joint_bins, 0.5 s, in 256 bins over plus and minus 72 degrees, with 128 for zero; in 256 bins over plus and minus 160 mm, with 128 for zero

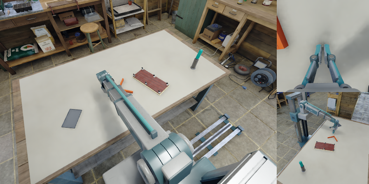R joints 1 75 96 96 -4 -81 141, 658 -25 20, -10 -7 -99, -63 78 1, 5. Torso joints 680. Base. Camera 18 130 902, 51 -33 -79, -54 -84 0

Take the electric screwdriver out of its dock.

128 128 128 128 128 128 128 54 128 128 128 128
